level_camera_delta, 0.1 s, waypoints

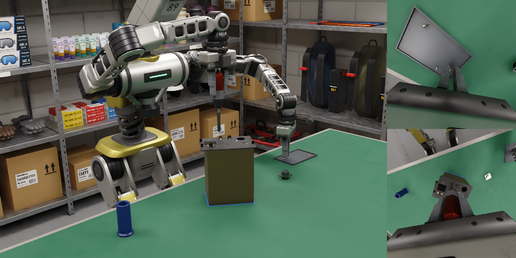R 66 315 1409, 0 100 -1, 81 1 59, 33. L 332 630 1668, 0 100 0, -43 0 -90, 10. Base. Camera 1420, -1 30 95, 100 4 0

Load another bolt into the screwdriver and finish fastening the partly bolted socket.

R502512503500500500490 L500500500499501500500 B500500500
